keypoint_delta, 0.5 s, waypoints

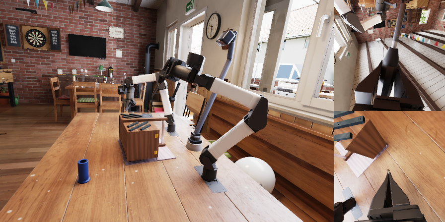R -272 314 1211, 3 85 -53, -97 15 18, 1. L -17 39 898, -59 -18 79, -74 -27 -61, 34. Camera 483, 2 24 97, 100 -7 0

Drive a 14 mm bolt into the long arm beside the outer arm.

R548466352536464466545457449 L500500500508503506492497493
